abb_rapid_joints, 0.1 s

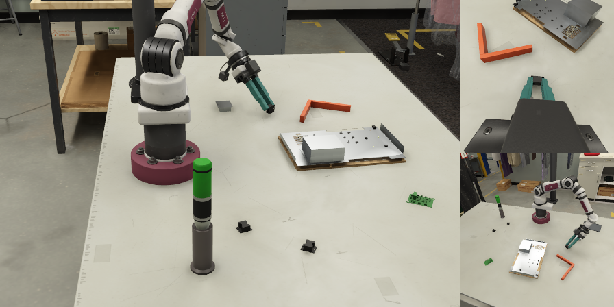R joints -67 61 83 -68 77 121, 304 307 791, 49 -50 -71, -71 -70 0, 17. Camera 1 -1324 1496, 11 88 -47, 99 -11 2
MoveAbsJ [-66.8,60.7,82.8,-67.7,77.5,120.5], vmax, fine, tool0;
g_MoveTo 17.3;

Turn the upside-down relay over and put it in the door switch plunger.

MoveAbsJ [-64.1,57.2,83.6,-64.1,76.6,116.8], vmax, fine, tool0;
g_MoveTo 10.4;
